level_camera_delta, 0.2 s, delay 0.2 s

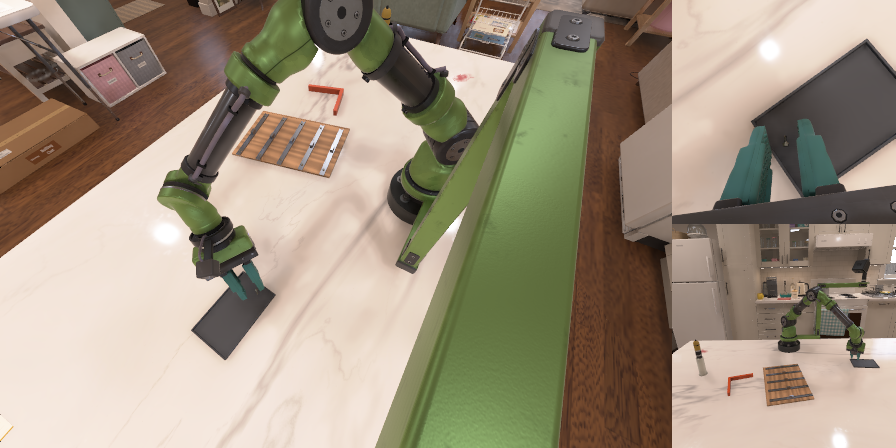R -174 484 133, 25 87 -42, -86 0 -52, 26. Camera 530, 0 87 50, 100 0 0

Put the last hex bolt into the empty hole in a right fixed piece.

R499506498498500499500
